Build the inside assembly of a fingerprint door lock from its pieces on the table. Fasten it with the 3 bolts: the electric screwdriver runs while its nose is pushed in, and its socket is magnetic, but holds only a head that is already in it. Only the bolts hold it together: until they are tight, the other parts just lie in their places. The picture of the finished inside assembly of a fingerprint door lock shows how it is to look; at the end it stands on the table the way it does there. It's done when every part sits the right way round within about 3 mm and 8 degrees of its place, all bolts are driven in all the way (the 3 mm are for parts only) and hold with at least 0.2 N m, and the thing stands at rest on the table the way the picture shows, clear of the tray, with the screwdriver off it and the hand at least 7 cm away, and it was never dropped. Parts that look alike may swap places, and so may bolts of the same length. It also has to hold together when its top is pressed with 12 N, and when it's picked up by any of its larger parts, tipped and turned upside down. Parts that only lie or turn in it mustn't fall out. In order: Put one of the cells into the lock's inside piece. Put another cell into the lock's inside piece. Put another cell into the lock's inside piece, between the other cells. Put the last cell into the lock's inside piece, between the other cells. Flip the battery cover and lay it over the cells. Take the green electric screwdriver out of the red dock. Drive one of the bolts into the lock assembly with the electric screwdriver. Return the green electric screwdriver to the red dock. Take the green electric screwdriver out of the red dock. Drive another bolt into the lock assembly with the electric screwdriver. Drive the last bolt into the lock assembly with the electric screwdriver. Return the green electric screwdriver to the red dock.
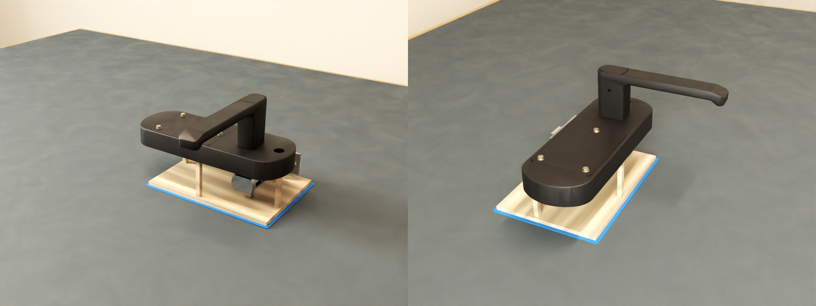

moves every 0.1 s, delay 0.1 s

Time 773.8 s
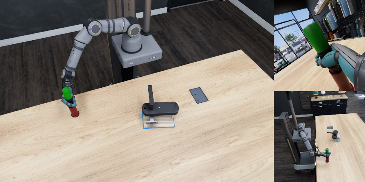C552 R418725405574521436437488423000t513541601i519549602m504534601e438670501

Rm500498500
hold
Rt495515492m500499500
hold
hold
hold
Rm500499501
hold
hold
hold
Rt494514493
hold
Ri499493498
Rt494515492m500500501
hold
Rt493515492
hold
Ri499493497
hold
hold
hold
hold
hold
hold
Rt492514492
Rm500501502
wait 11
Rm500502502
hold
Ri499493497
hold
hold
hold
hold
Rm501502503
hold
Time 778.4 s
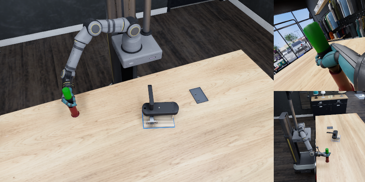C552 R418725405574521436437488423000t513541600i519548602m504533601e438670501

Rm501503503
Rt492515492m501504503
Rm501505504
hold
hold
Rm501504503
hold
hold
Rm501504504
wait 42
R500499500
R500497500t492514493i500494498
R500493501t492513493
